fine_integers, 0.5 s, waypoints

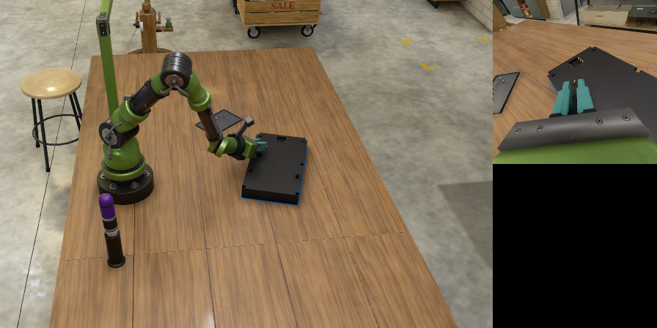R 429 83 831, 67 58 -46, 66 -75 0, 14. Camera 143 -1389 1902, 13 78 -61, 99 -14 3
42890,8338,83091,-22556,-8446,-13806,1413

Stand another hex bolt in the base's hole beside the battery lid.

45108,10513,81902,-22916,-7929,-14023,1413
